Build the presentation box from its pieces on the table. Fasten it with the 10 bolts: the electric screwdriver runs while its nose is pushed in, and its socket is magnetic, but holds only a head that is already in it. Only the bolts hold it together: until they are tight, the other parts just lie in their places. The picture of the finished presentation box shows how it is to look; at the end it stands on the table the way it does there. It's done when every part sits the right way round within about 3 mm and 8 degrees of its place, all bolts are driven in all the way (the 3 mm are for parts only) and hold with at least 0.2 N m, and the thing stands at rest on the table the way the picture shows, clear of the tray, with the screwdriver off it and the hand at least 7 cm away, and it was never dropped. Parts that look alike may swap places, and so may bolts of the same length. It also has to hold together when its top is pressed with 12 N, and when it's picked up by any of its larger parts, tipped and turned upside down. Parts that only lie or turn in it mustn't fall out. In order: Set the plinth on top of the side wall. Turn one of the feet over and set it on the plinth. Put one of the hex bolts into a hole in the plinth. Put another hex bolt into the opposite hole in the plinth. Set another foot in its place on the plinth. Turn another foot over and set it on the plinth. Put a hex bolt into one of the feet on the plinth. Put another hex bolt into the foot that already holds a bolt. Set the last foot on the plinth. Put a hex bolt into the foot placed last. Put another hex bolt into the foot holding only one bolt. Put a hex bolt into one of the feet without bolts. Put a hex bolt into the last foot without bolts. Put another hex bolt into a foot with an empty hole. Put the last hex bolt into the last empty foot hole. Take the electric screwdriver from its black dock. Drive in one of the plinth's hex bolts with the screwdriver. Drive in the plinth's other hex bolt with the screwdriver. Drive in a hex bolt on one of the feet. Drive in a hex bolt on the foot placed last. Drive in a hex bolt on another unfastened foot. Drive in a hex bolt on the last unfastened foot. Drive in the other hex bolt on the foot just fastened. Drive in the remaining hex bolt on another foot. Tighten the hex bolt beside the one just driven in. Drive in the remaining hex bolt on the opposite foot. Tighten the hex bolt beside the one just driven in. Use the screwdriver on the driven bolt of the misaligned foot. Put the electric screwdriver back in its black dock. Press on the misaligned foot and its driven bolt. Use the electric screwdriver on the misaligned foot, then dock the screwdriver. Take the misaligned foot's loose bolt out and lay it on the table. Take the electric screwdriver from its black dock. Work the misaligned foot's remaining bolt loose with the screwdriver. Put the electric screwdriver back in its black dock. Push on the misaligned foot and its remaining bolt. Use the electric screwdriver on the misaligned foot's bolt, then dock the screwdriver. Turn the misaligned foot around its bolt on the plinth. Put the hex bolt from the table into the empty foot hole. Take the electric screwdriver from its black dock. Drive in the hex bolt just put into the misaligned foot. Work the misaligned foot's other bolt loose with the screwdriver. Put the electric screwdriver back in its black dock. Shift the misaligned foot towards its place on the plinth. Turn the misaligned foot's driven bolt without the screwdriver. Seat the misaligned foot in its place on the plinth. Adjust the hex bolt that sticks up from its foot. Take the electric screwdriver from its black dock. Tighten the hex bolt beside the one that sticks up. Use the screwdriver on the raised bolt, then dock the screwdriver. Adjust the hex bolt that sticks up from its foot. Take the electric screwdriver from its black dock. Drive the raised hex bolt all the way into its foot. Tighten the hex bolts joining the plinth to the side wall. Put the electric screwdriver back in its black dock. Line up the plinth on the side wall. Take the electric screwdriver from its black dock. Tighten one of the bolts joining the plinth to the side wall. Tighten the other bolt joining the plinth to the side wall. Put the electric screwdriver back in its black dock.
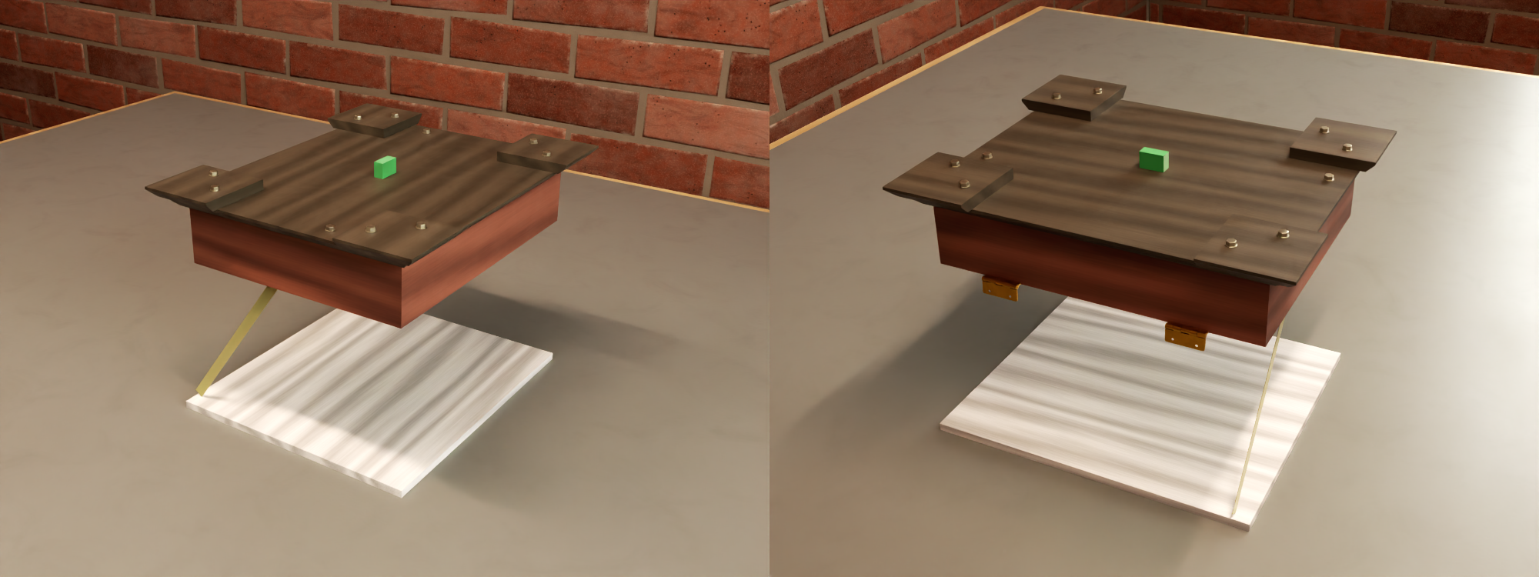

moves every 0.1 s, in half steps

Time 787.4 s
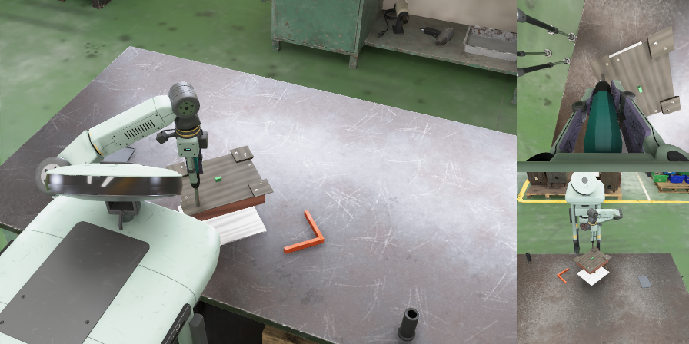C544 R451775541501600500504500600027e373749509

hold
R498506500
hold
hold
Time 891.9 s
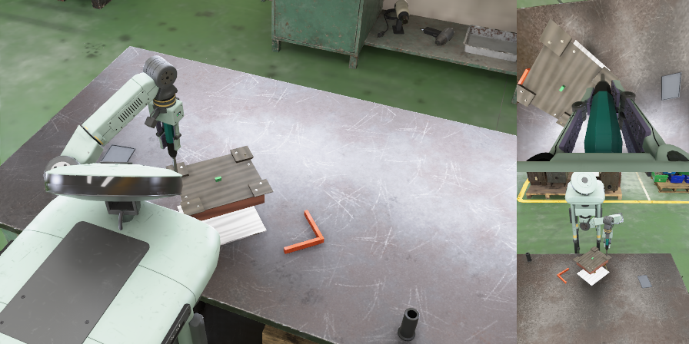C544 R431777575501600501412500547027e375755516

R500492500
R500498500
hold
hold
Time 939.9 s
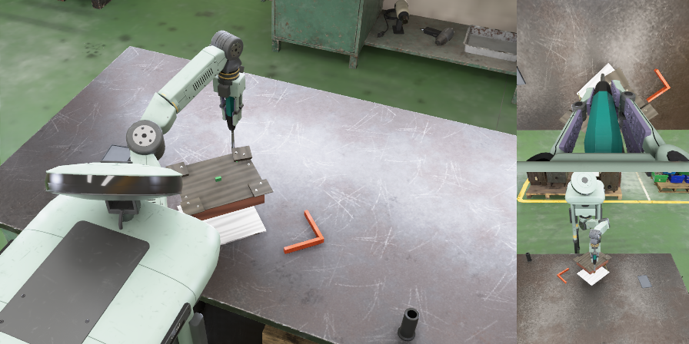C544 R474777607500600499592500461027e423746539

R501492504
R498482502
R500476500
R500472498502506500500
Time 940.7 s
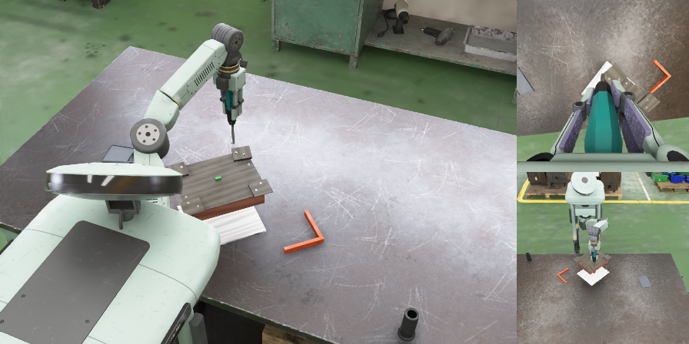C544 R474771605500600499583499444027e425744538

R500496476502560500500
R502498475500562500500
R502498477500558500500
R501498482500548500500
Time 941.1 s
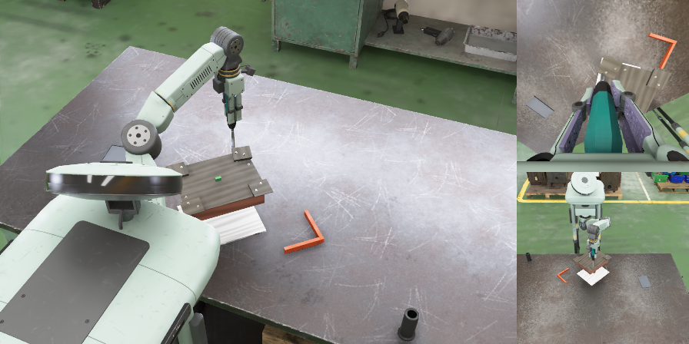C544 R474771600500600500552500415027e419744537

R500498486500534500500
R501500492500518500500
R500500498
hold
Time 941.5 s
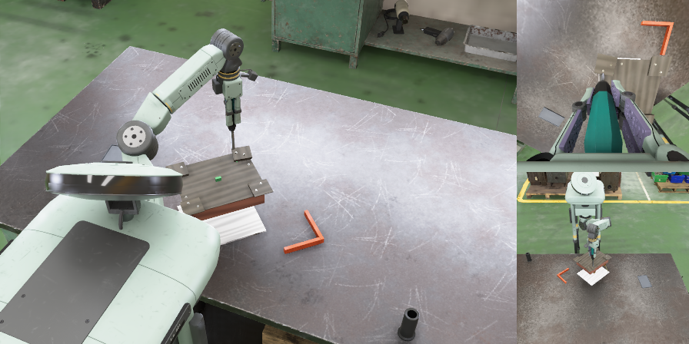C544 R474771598500600500538500408027e417745537

hold
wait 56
R502500502
R506504501498500500500
R509508503
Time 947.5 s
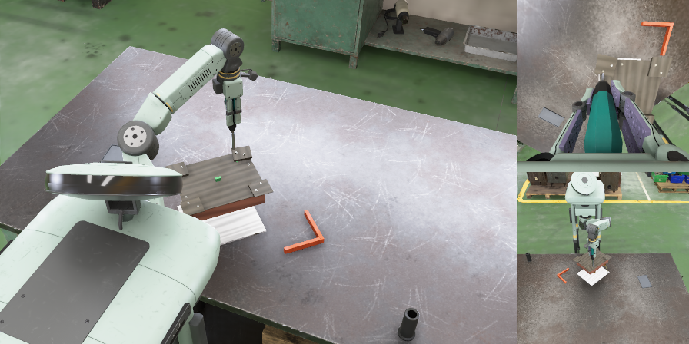C544 R475772599500600500538500408027e418745537

R511508504
R509508505
R506508501
R502508500
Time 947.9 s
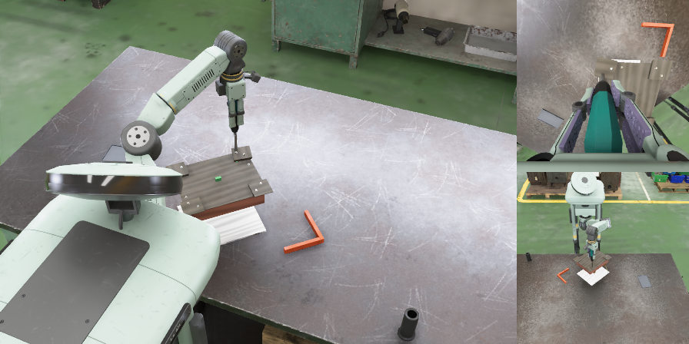C544 R477774599500600499538499408027e420746538

R500506500
hold
R500502500
hold
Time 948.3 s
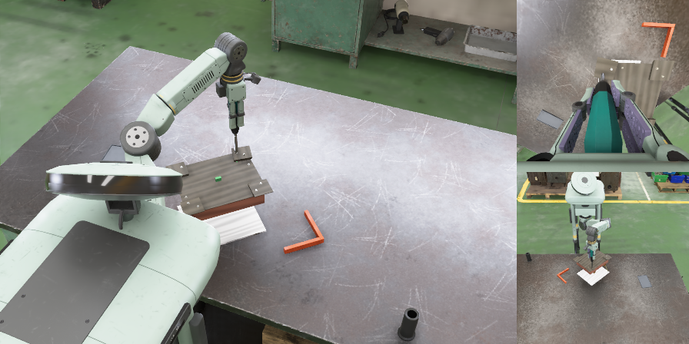C544 R477775600500600499538500408027e419747539

R500500500
hold
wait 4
R500500498
hold
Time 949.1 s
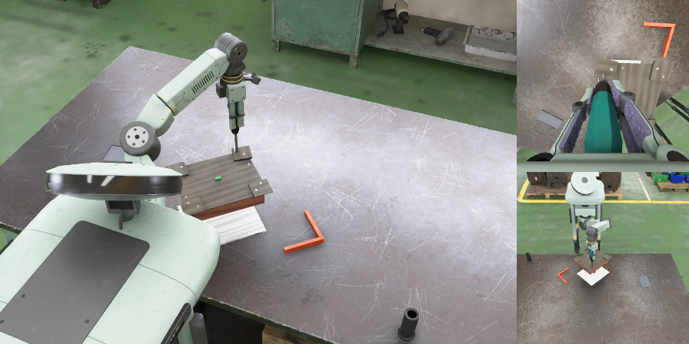C544 R477775599500600500539500408027e419747539

R500502500
hold
R500504500
hold
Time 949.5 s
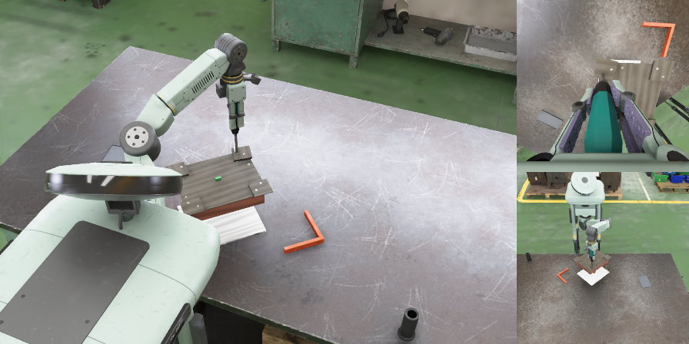C544 R477775599500600500539500408027e419747539

hold
R500502502498500500500
hold
hold
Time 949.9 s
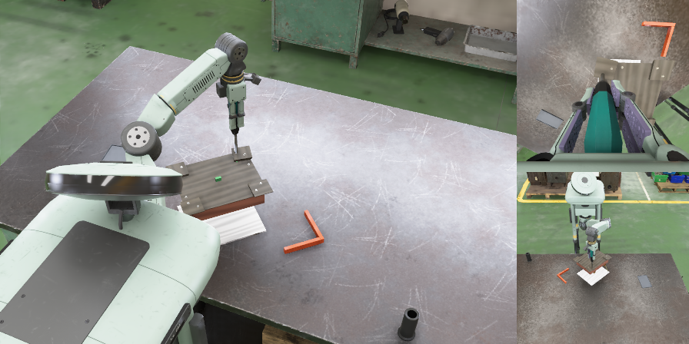C544 R477775599499600499538499408027e419747539

hold
R500502500
hold
hold
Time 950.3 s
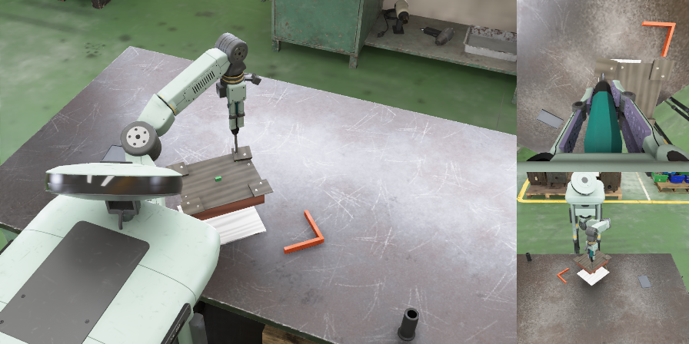C544 R477775599499600499538499408027e419747539

hold
hold
hold
hold
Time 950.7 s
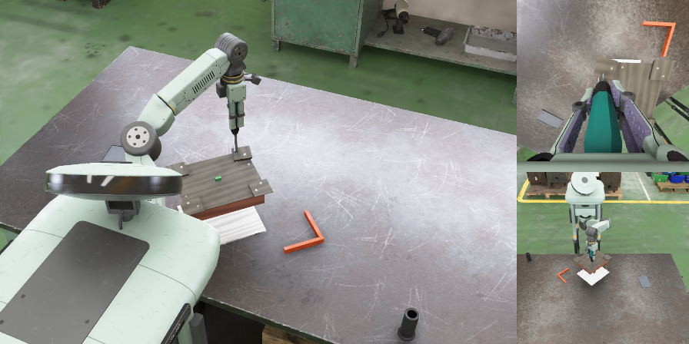C544 R477775599499600499539499408027e419747539

hold
hold
hold
hold
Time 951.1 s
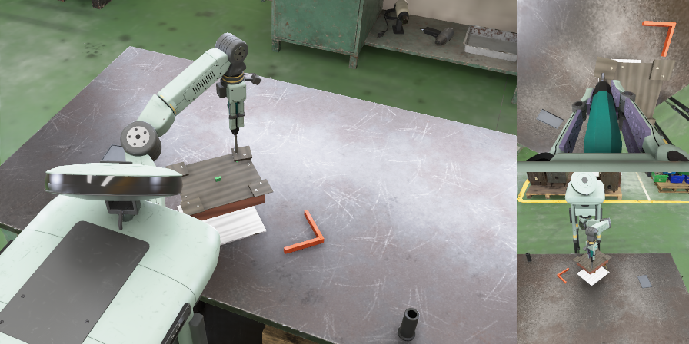C544 R477775599499600499538500408027e419747539

hold
hold
hold
hold
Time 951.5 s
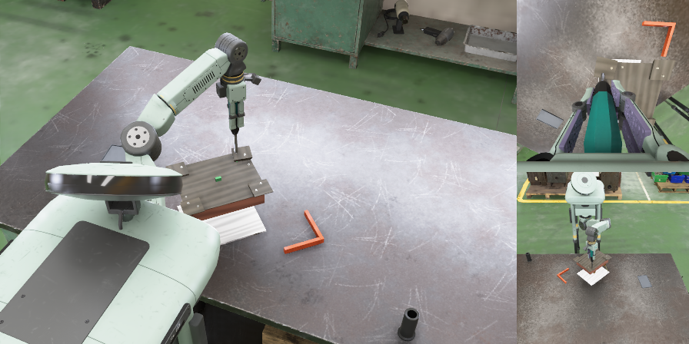C544 R477775599499600499538499408027e419747539

hold
hold
hold
hold
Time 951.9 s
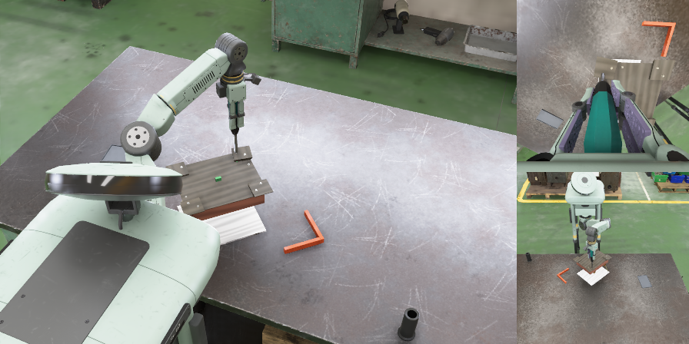C544 R477775599499600499539499408027e419747539

hold
hold
hold
hold
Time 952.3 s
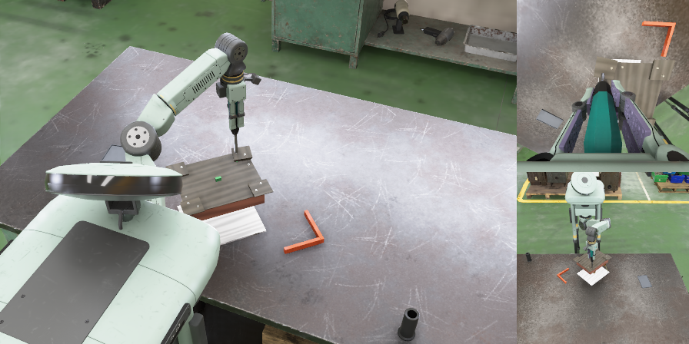C544 R477775599499600499539499408027e419747539

hold
hold
hold
hold
